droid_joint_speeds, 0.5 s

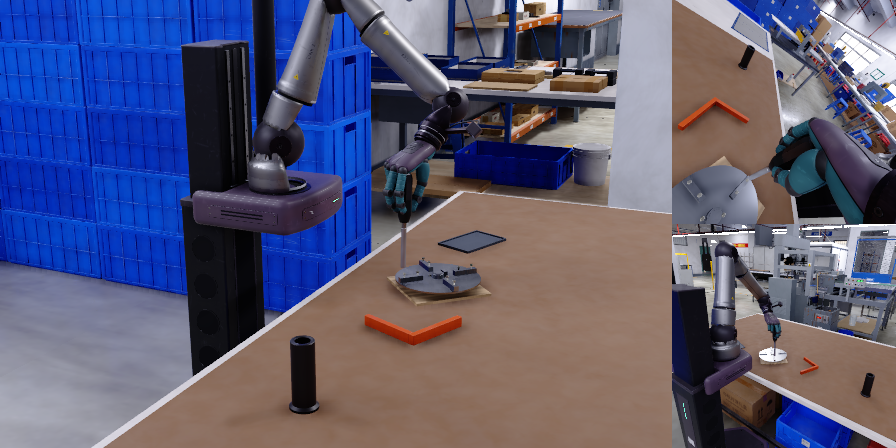R joints -34 22 -26 112 -26 76 137, 387 -45 188, -5 -10 -99, -44 -89 11, 20, tips 16 31 124, 24 63 124, 7 67 124, -10 43 56, -22 42 50. Torso joints 635. Base. Camera 1046 -1686 682, -43 86 -29, 90 44 -1

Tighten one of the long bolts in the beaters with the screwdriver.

[0.00, 0.05, 0.01, -0.01, 0.02, -0.04, 0.02, 0.95, 0.000, 0.000, 0.000, 0.000, 0.000, 0.000, 0.000, 0.000, 0.000, 0.000, 0.000, 0.000, 0.000, 0.000, 0.000, 0.000, 0.000, 0.000, 0.000]
